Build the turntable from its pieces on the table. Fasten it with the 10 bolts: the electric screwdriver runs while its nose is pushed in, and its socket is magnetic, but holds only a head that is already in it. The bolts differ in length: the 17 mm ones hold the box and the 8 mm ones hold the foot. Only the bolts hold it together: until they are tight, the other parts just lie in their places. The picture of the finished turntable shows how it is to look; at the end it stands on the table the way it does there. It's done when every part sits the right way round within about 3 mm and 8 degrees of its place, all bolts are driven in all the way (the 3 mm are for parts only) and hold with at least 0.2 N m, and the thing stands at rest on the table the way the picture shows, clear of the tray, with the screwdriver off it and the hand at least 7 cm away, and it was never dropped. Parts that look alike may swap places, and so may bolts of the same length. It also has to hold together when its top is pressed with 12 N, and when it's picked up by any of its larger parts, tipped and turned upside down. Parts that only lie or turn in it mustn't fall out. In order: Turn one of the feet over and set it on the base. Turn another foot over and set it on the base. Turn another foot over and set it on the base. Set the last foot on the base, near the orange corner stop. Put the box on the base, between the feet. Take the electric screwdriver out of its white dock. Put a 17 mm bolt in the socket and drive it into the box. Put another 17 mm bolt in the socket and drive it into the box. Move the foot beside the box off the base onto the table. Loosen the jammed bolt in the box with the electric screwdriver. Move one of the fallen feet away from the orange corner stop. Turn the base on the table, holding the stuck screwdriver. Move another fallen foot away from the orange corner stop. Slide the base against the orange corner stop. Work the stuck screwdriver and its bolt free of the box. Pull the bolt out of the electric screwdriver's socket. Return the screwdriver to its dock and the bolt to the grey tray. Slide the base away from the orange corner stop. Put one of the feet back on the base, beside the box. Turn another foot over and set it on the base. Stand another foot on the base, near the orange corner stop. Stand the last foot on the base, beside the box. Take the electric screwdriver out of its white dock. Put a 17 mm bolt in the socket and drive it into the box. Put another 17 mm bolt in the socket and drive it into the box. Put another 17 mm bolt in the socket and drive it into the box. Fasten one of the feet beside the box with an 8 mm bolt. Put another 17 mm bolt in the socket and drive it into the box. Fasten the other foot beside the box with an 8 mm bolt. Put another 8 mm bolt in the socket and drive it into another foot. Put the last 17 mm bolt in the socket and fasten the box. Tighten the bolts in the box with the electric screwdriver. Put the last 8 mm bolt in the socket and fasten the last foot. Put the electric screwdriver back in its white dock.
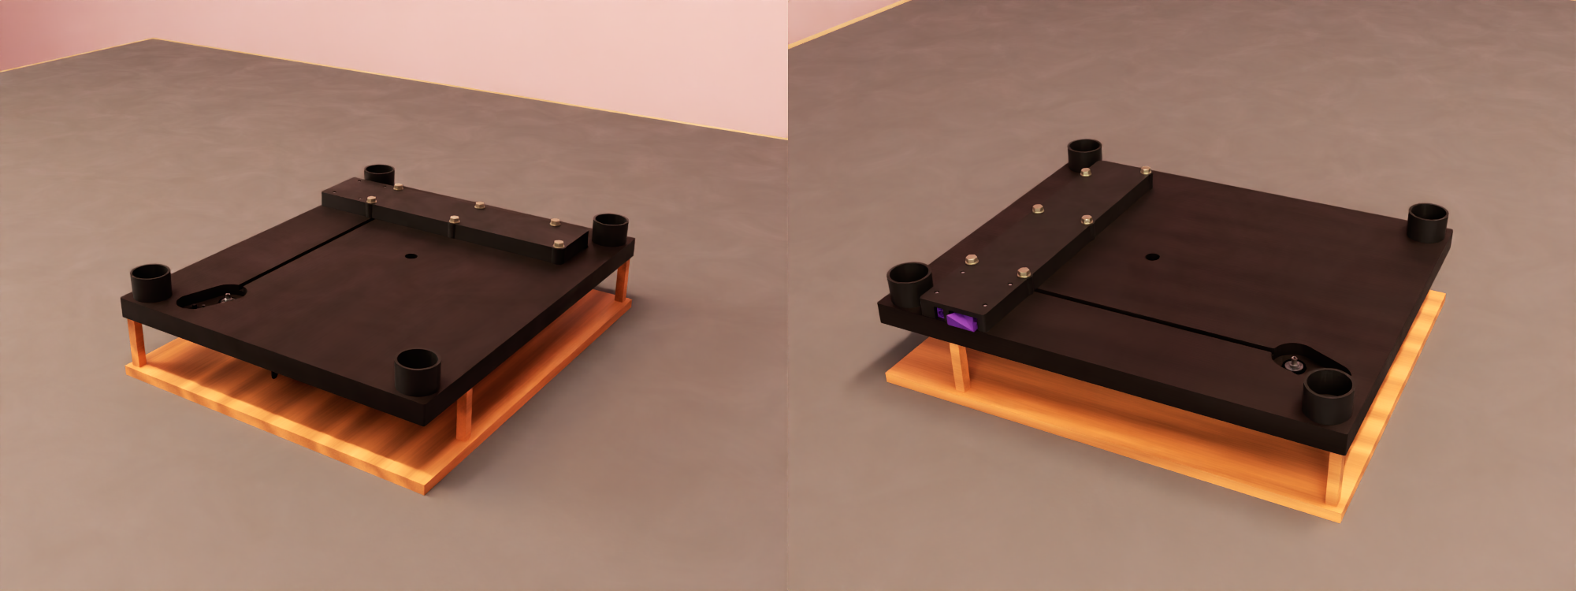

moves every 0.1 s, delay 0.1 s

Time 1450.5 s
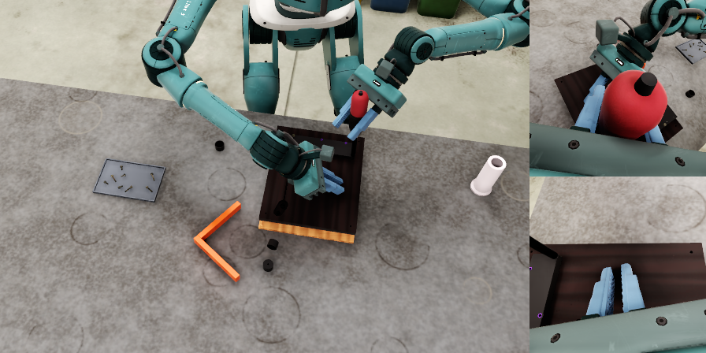C557 R542753406572569501505497400011e449707453 L541720416438559448437502577034e642701478

L498501499
L498502498
L498502499
hold
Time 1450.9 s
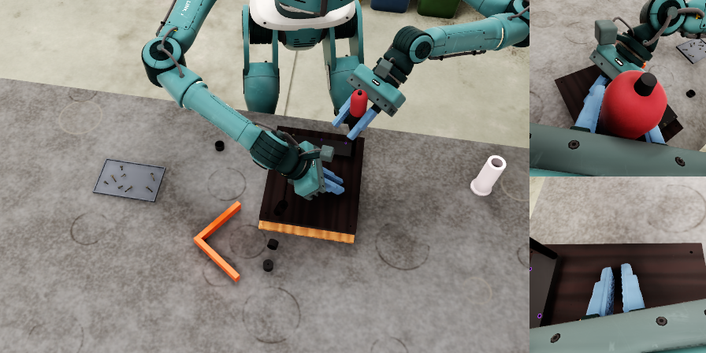C557 R543753406572569501505497400011e449707453 L541720417439559448437502577034e642701478

hold
hold
hold
hold
